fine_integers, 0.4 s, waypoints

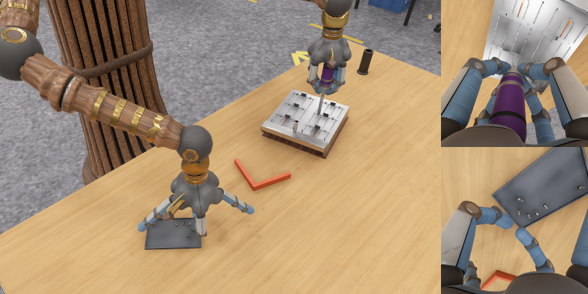R 777 -279 795, 0 -1 -100, -85 53 0, 13, tips 0 -16 163, 146 0 157, 0 16 163, -144 0 160. L 730 319 928, 5 0 -100, -15 -99 -1, 19, tips 0 20 177, 22 0 178, 0 -18 177, -17 1 177. Base. Camera 1260 -660 1630, -53 51 -68, 69 72 0
77728,-27920,79486,15263,-27390,48,1272,0,-1632,16275,14632,-30,15726,13,1600,16263,-14376,2,15963,73005,31868,92756,-31242,2287,-803,1893,0,2023,17699,2157,16,17752,41,-1831,17657,-1660,61,17746,0,0,0

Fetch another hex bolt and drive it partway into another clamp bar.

77729,-27894,79489,15263,-27390,35,1235,0,-1640,16277,14671,-31,15697,13,1523,16270,-14688,2,15656,73013,31933,92680,-31238,2308,-753,391,300,225,16596,-978,352,15544,383,470,16159,194,-333,16575,3,-4,1
